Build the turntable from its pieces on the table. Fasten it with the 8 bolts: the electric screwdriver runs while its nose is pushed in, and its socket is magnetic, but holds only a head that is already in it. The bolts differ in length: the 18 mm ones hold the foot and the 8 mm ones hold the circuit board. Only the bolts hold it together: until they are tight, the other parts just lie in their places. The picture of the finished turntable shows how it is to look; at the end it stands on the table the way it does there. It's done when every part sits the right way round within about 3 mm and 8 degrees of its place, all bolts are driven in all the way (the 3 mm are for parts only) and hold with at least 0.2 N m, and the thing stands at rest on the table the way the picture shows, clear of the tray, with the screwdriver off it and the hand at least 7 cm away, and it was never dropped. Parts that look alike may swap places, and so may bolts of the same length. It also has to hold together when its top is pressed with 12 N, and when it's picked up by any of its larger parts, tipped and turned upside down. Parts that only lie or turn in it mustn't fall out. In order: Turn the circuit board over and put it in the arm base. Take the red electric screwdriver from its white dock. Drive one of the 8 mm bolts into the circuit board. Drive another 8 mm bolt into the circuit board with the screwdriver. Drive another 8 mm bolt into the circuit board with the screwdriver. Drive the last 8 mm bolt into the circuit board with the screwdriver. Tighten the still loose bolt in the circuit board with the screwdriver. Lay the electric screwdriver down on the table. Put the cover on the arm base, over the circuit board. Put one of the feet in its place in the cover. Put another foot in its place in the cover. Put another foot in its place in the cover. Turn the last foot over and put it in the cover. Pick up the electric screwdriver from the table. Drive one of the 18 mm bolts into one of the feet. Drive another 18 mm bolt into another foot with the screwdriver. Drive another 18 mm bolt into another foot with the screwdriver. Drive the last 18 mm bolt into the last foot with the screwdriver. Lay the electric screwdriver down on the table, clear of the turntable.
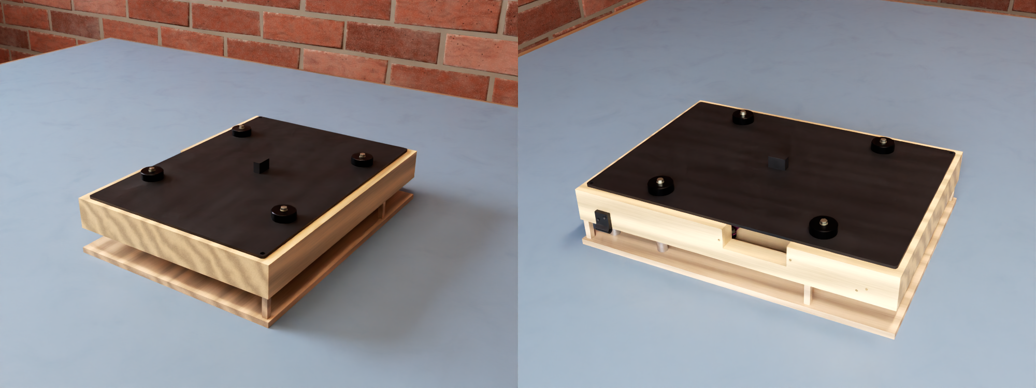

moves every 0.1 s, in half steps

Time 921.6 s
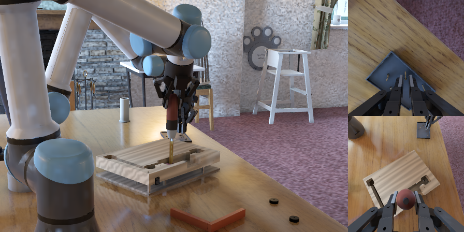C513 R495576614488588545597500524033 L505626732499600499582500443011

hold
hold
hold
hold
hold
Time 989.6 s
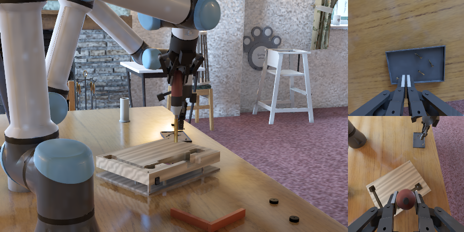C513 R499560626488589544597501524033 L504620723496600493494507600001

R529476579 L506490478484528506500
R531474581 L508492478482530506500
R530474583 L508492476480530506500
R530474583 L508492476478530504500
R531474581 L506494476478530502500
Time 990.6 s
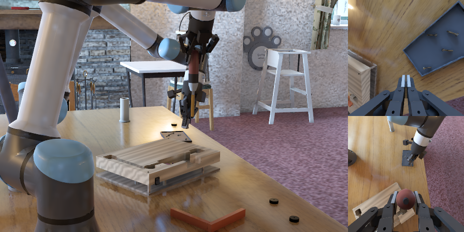C513 R512549664488589545597500524033 L508615710481591463546542579001

R504494512 L506492476476528498500
L506494476476528498500
L508492476476526496500
L508494476476526494500
L506492476474526494500
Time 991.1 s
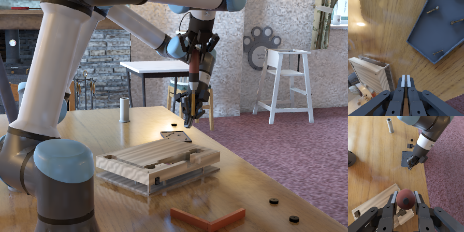C513 R512549664488588545597500524033 L510613703474582449566553553001

L506492476474524494500
L508492476474524492500
L508494476474524492500
L506492476472522491500
L506492478472522489500
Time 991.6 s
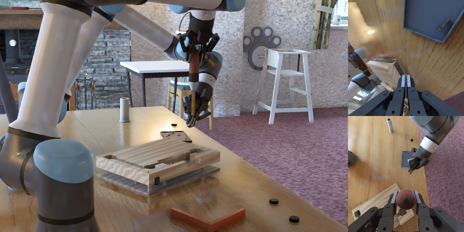C513 R512549664488588545597500524033 L512611696468570437579556523001

L508492478472520489500
L508492476472520489500
L508492476472520487500
L508492476472518487500
L506492476472518487500
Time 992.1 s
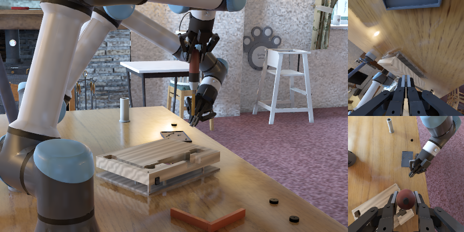C513 R512549664488588545597500524033 L514608690463557427587548493001

L506492478472518485500
L506492478470516485500
L508492478470514485500
L508492478470514485500
L508492476470514485500
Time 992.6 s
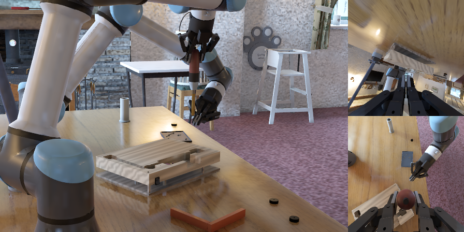C513 R512549664488588545597500524033 L516606684459542419591529470001

L506492476470512483500
L506492474468510483500
L503494468470510483500
L497498460472510485500
L489504454478506490500
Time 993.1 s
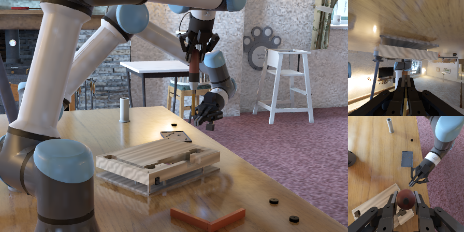C513 R512549664488588545597500524033 L517604675457526414590505456001

L485508452486504494500
L485508462494502496500
L488506476
L492504488
R500498500
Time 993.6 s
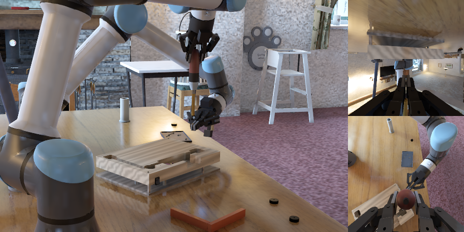C513 R512549664488588545597500524033 L514606667456524413589501455001

L500500500
hold
hold
hold
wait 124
R500500500
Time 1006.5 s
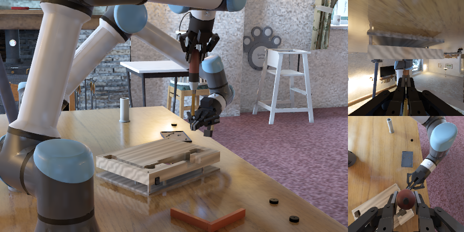C513 R512549664488588545597500524033 L514606667456524413589501455001

R502510498
R502522496
R502526496
R500524498
R502516500
